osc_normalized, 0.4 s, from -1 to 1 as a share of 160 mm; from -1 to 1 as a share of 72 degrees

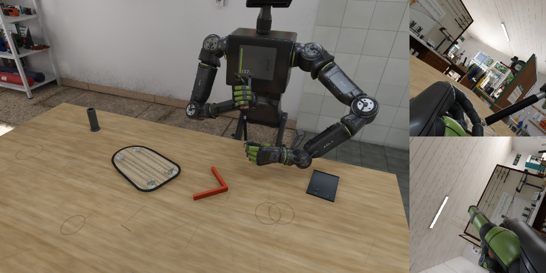R 402 59 332, 60 63 49, 62 -75 21, 0, tips 66 95 80, 21 32 66, 5 29 60, -11 27 59, -29 44 73. L 435 56 119, -23 -97 -1, -93 23 -30, 0, tips 18 -40 106, 19 -53 107, 6 -43 67, -10 -41 60, -22 -40 55. Base. Camera 1330 255 728, -78 -32 -54, -38 93 0

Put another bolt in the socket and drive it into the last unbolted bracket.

[-0.002, 0.014, -0.021, 0.000, 0.000, 0.000, 1.00, 0.000, 0.000, 0.000, 0.000, 0.000, 0.000, 0.000, 0.000, 0.000, 0.000, 0.000, 0.000, 0.000, 0.000, 0.000, 0.000, 0.000, 0.000, 0.000, 0.000, 0.000, 1.00, 0.000, 0.000, 0.000, 0.000, 0.000, 0.000, 0.000, 0.000, 0.000, 0.000, 0.000, 0.000, 0.000, 0.000, 0.000, 0.000, 0.000, 0.000]
